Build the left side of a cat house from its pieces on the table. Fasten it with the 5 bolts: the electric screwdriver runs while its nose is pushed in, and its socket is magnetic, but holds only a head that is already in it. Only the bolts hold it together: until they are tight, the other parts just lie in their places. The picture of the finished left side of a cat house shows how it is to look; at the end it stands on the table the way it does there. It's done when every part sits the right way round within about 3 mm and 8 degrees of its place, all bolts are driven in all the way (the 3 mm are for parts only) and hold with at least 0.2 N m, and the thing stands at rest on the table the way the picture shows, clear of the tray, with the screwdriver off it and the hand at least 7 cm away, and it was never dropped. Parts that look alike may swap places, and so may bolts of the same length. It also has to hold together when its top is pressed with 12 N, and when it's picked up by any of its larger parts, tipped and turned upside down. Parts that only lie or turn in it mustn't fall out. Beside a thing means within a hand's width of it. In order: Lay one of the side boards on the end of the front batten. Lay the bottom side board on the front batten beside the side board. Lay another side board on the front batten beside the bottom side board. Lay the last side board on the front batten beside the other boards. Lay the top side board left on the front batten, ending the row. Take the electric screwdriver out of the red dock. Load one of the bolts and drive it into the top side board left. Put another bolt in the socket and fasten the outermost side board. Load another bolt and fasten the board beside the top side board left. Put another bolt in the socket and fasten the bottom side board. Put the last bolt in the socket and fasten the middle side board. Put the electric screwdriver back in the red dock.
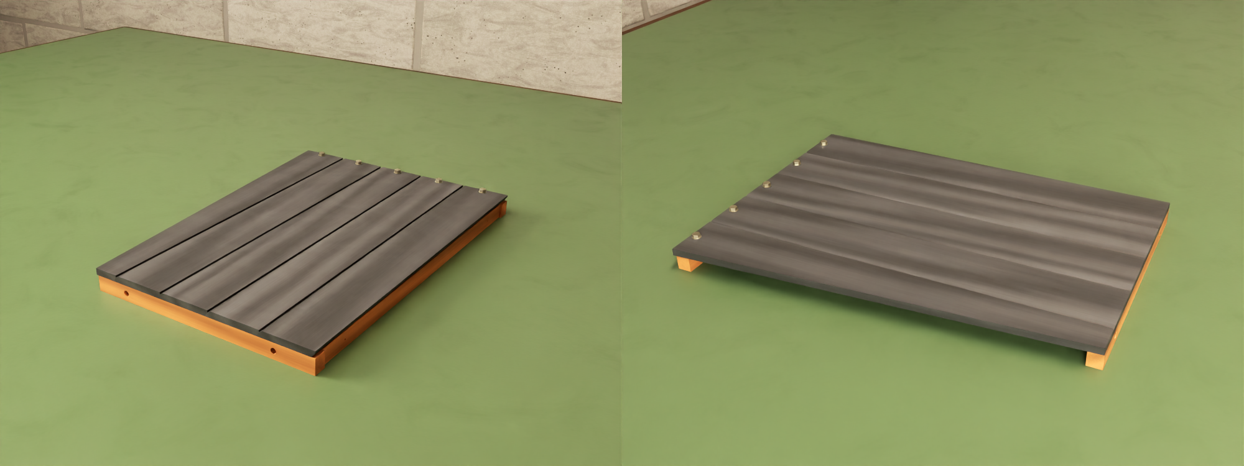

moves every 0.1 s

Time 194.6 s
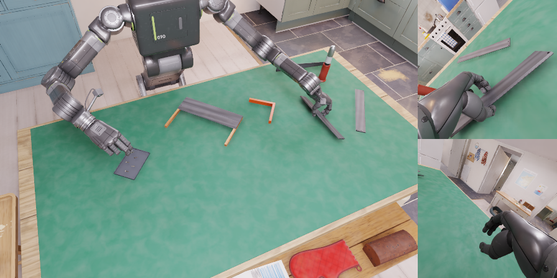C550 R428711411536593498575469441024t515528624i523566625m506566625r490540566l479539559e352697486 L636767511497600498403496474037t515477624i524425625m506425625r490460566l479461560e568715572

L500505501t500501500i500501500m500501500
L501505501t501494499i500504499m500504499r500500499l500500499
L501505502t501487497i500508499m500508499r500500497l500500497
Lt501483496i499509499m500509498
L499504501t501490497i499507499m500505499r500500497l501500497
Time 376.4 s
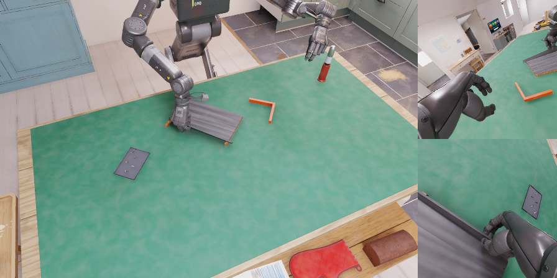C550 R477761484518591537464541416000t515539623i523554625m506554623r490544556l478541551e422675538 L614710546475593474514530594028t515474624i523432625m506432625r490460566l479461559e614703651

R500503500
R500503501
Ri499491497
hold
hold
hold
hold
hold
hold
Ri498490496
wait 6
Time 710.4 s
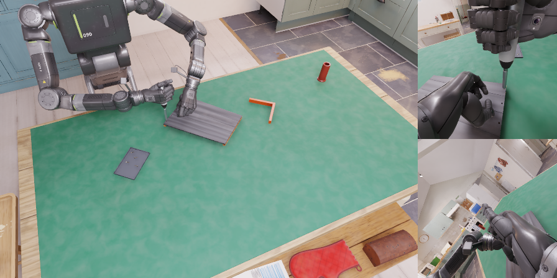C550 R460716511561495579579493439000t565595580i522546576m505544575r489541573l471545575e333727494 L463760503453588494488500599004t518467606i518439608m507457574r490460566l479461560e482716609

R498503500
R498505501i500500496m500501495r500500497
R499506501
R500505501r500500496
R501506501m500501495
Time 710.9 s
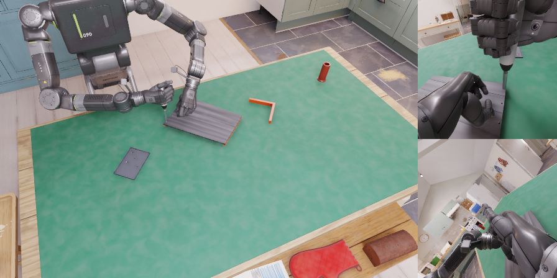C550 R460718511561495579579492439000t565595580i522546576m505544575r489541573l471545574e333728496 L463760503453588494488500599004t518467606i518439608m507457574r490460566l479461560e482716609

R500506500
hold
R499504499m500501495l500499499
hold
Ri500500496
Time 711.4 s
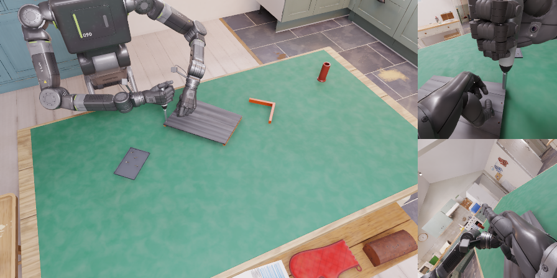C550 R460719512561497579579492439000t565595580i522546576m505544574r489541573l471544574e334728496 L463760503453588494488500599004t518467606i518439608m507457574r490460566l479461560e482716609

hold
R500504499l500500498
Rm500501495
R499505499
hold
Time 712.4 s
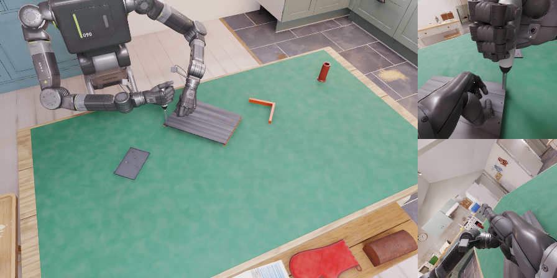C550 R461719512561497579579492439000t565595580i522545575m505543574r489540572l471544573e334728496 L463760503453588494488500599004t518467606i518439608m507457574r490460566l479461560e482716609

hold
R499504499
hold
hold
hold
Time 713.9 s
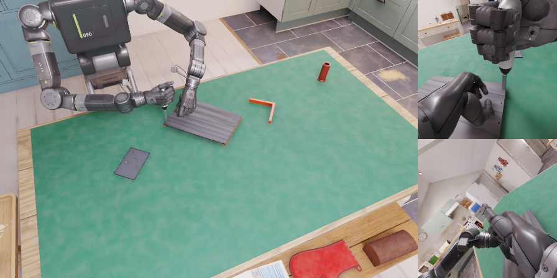C550 R461720512561497579579492439000t565595580i522545575m505543574r489540572l471544573e334728497 L463760503453588494488500599004t518467606i518439608m507457574r490460566l479461560e482716609

hold
hold
hold
hold
Rm500501495
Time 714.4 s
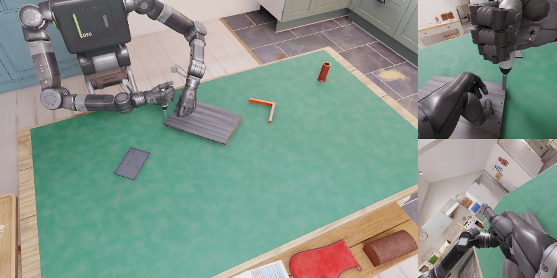C550 R461720512560497580579492440000t565595580i522544575m505542573r489539571l471544573e334728497 L463760503453588494488500599004t518467606i518439608m507457574r490460566l479461560e482716609

Ri501500496m500501495r500501496l500500499
hold
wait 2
Ri500500495
R498503499
R497501497
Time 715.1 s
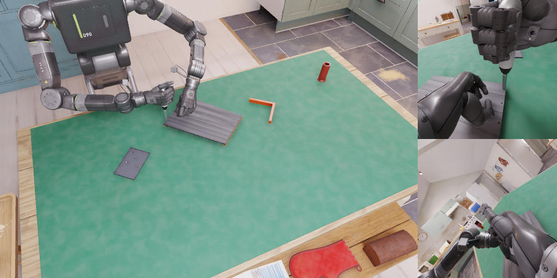C550 R461720512561497579579492439000t566595580i522544574m505542573r489539571l471544573e334729497 L463760503453588494488500599004t518467606i518439608m507457574r490460566l479461560e482716609

R496498494503500500500
R498497489507500500500e500500499
R500497483511501500500
R500498476515501501500
R500499471518500501500
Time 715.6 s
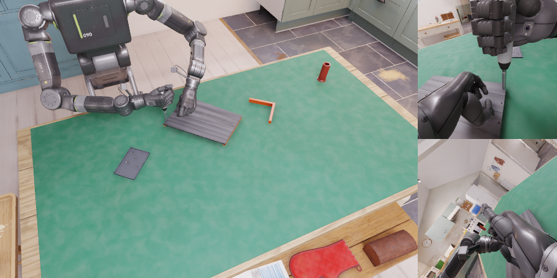C550 R460718506561487578579499438000t566595580i522543574m505542573r489539571l471544573e334728497 L463760503453588494488500599004t518467606i518439608m507457574r490460566l479461560e483716609

R501501468519500501500
R501503467519500501500
R500504471518500502500
R500504476515500501500
R499503485509500501500
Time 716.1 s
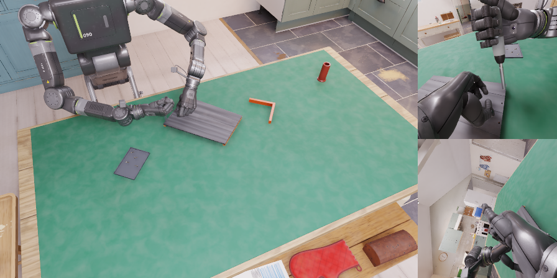C550 R461717491561466571579518441000t566595580i522543574m505542573r489539571l471544573e338728498 L463760503453588494488500599004t518467606i518439608m507457574r490460566l479461560e483716609

R499500493
R498496497e499496495
R499492497
R498490496
R498491497
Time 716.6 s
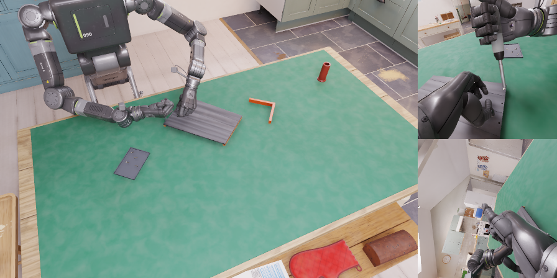C550 R461715489561463570579521442000t566595580i522543574m505542573r489539571l471544573e338727496 L463760503453588495488500599004t518467606i518439608m507457574r490460566l479461560e482716609

hold
hold
hold
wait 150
R498496500500501500500 L499498500
R496490499499502500500 L499495500
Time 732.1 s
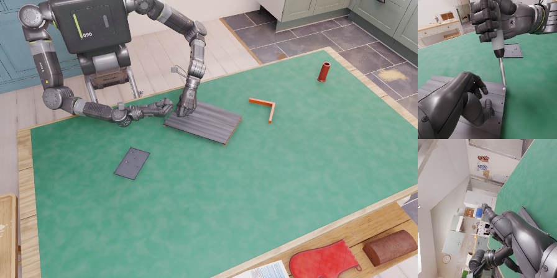C550 R461714488561463570579521442000t566595580i522543574m505542573r489539571l471544573e338727496 L463760503453588495488500599004t518467606i518439608m507457574r490460566l479461560e482716609

R491483496497504501500 L498491498
R482476489495507501500 L495487495
R471476481494509502500 L490485487500501499500
R462480474494510502500 L481486476500503498500
R457486471494510502500 L474489465500504497500
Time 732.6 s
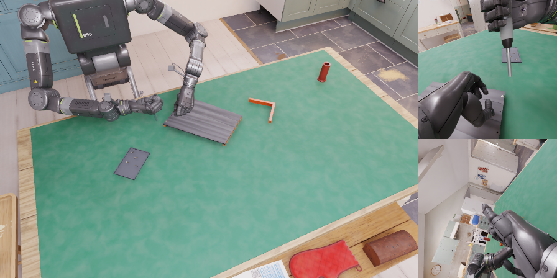C550 R451705481571470564570518431000t566595580i522543574m505542573r489539571l471544573e324723489 L459755498454589495490500599004t518467606i518439608m507457574r490460566l479461560e483717604

R456490470494509501500 L471494460500504497500
R456492471494509501500 L470497457500504497500
R455491471494509501500 L468499455500504498500
R453490471494509502500 L467498454500504498500
R453490470494508502500 L469497456500503497500
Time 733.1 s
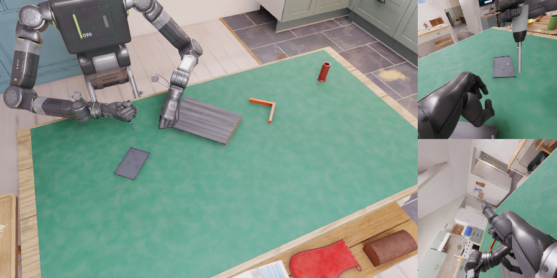C550 R429702466581478554557512419000t566595580i522543574m505542573r489539571l471544573e302719487 L444753476457590499497500600004t518467606i518439608m507457574r490460566l479461560e477726578

R454490470494508501500 L471497458499503497500
R454491471494509501500 L471499458499503497500
R453492471494509501500e466491509 L470499457499504497500
R453492472494509502500 L469499455500504497500
R455493472494509502500 L469501457500504497500
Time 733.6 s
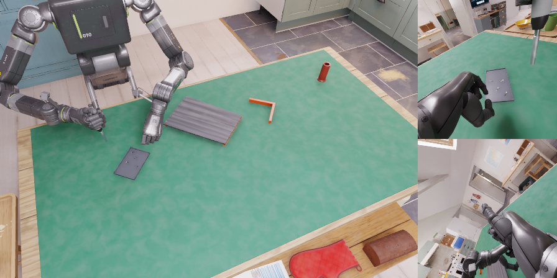C550 R405698450589486543544505410000t566595580i522543574m505542573r489539571l471544573e284714491 L429753454461592502504500600004t518467606i518439608m507457574r490460566l479461560e466726554

R458493472494509502500 L471507462499504497500
R458493471494509501500 L475514469499504497500
R457492471494509501500 L482519477
R457492474494509502500 L489520485499501499500
R459492476495508502500 L496518493
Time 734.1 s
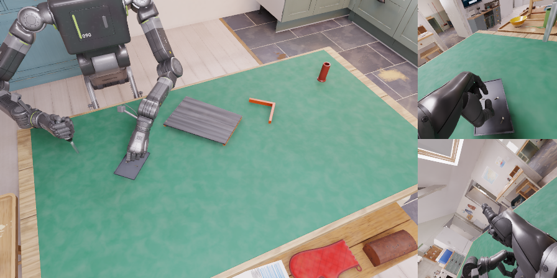C550 R383696435595492529529496404000t566595580i522543574m505542573r489539571l471544573e274712498 L417761439465594504510499600004t518467606i518439608m507457574r490460566l479461560e455723539

R465492479495507501500 L499514498
R474494484496505501500 L500510501
R484496490497504501500 L500506501500500500500
R493498496
hold
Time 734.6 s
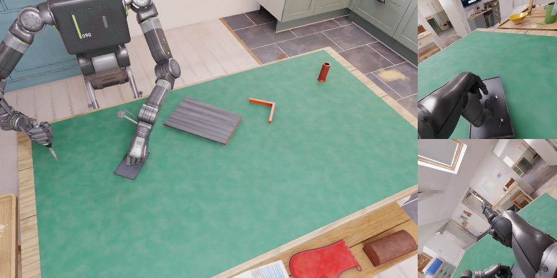C550 R371694427598495521520491403000t566595580i522543574m505542573r489539571l471544573e270711501 L417766439465594504510500599004t518467606i518439608m507457574r490460566l479461560e453723539

R501498502
hold
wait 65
L499500501
L496502501
L494505501
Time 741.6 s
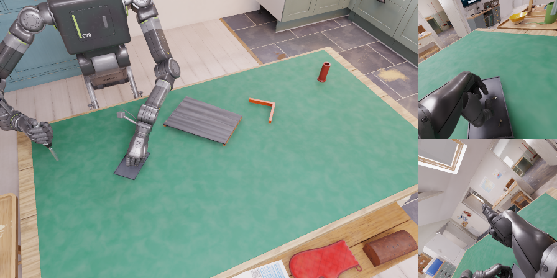C550 R371694427598494521521491403000t566595580i522543574m505542573r489539571l471544573e270711501 L416766439465594504510500599004t518467606i518439608m507457574r490460566l479461560e452724539

L493507501
L495508501499500500500
L496508501
L498507501
L499505500
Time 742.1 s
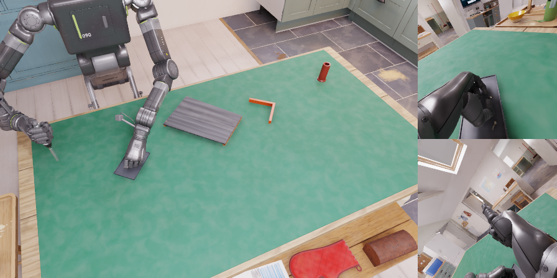C550 R371694427598494521521491403000t566595580i522543574m505542573r489539571l471544573e270711501 L413771438466594503510500599004t518467606i518439608m507457574r490460566l479461560e450725539

L500503500
hold
Li499499500
Lt500500501
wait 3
Lt500500501
Lt500498500i500502500
L501501502i500502499
Lt500496498i501504498m500500498r500500498l500499498
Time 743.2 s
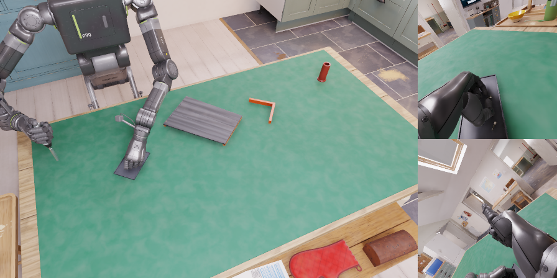C550 R371694427598494521521491403000t566595580i522543574m505542573r489539571l471544573e270711501 L413771438466594503510500599002t518466606i518440608m507457574r490460566l479461560e450725539

Lt500493497i501506497m500500497r500500497l500500497
L500501501i501506497m500500497r500500497l501500497
Lm500500497r500500497l501500497
L501498501t500497499i500503499m500500497r500500497
Lm500500497r500500497l500500498
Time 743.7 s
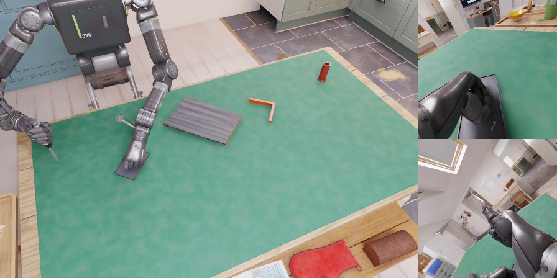C550 R371694427598494521521491403000t566595580i522543574m505542573r489539571l471544573e270711501 L413772438466594503510500599000t518460603i519446605m507456569r490460561l480461556e450725539

Lt501497499i501504499m500500497r500500497l500500498
L500499501t501496499i501505499m500500497l500500498
Lm500500497r500499498l500499498
Lt500495498m500500497r500499498l500499498
Lt500494497i500505497m500499498
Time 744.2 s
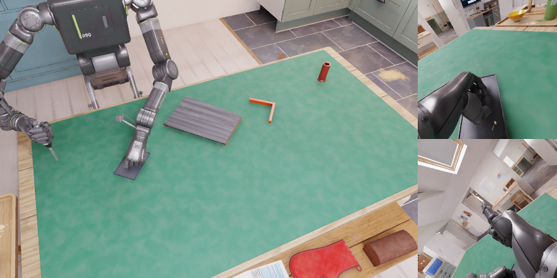C550 R371694427598494521521491403000t566595580i522543574m505542573r489539571l471544573e270711501 L413771438466594503510500599000t518460605i520446606m507456565r490459558l479460552e450725539

L499500502m500499498r499499499l500499499
L499500503i501506497m500499499
Lr500499499l500499499
L500500502r500498499l500499499
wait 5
Lt501493497i501507497
Lt501488494i502511494l500500501
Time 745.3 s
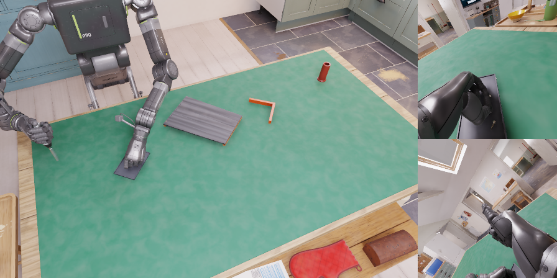C550 R371694427598494521521491403000t566595580i522543574m505542573r489539571l471544573e270711501 L413771439466594503510500599000t518460605i519447607m507455563r490457556l478458551e450725539

L500499501t502487493i503512493
L500498501t502486492i503513492
L500496501l501500500
L500492502500500500500t502486491
L501489502
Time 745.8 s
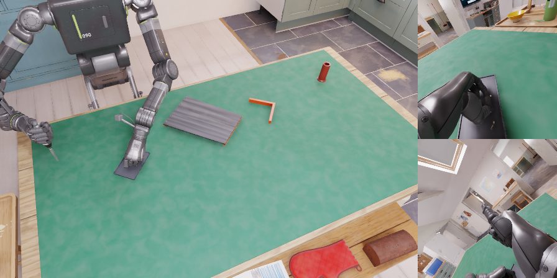C550 R371694427598494521521491403000t566595580i522543574m505542573r489539571l471544573e270711501 L413770439466594504510500599000t518459606i519447607m507455563r490457556l478458551e450725539

L501491501i503513491
L500495501500500500500
L500499501
L500499501
hold
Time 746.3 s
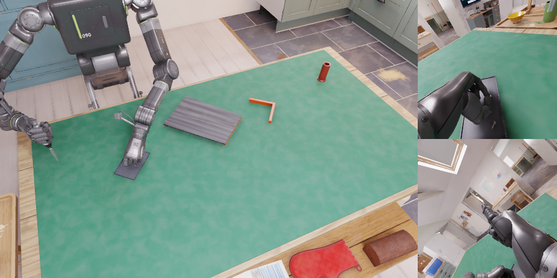C550 R371694427598494521521491403000t566595580i522543574m505542573r489539571l471544573e270711501 L413768439466594504510500599000t518459606i519447607m507455563r490457556l478458551e451725539

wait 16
L501498501
L501493501500500501500
L501486503500500502500
L504475507499500506500
R502498503 L508468514499500511500
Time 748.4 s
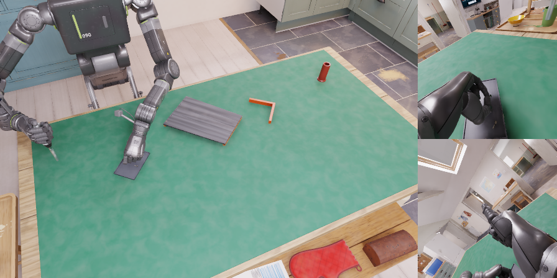C550 R371694427598494521521491403000t566595580i522543574m505542573r489539571l471544573e270711501 L413763440462593503510500599000t518459606i519447607m507455563r490457556l478458551e452725540

R506497509499499499500 L515468524499500515500
R511497517499498498500 L519474534500500517500
R518496531498497496500 L525481541500500517500
R524494541498496495500 L527488546499500517500
R528493547498495493500 L529492548499500516500e516511549
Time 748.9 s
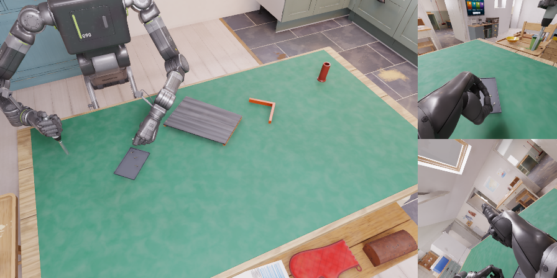C550 R378693437596490525524488404000t565595580i522543574m505542573r489539571l471544573e272716505 L423751456439579502509504600000t518459606i519447607m507455563r490457556l478458551e463729557

R530492548498495493500 L528494550500500516500
R531493550497495493500 L527495549500501516500
R531493550497495493500 L526496548500501515500
R531494550497494493500 L527496548499500515500
R530492548498494493500e521520513 L526496547499500515500
